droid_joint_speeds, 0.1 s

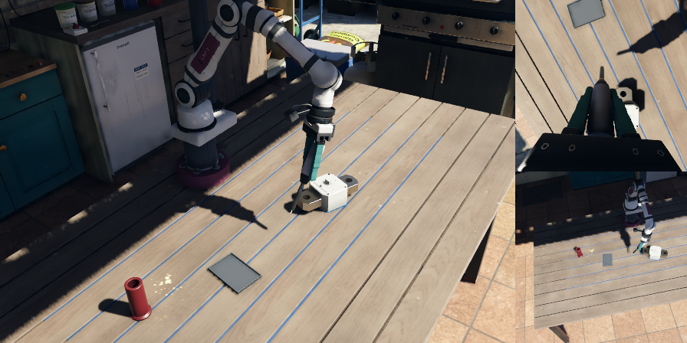R joints -4 29 94 -36 71 -64, 413 -30 175, -3 -25 -97, -84 53 -11, 32. Camera 943 -900 860, -52 65 -56, 80 60 -4

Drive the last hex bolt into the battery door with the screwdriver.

[-0.17, -0.22, 0.07, 0.60, -0.13, 0.31, 1.00]
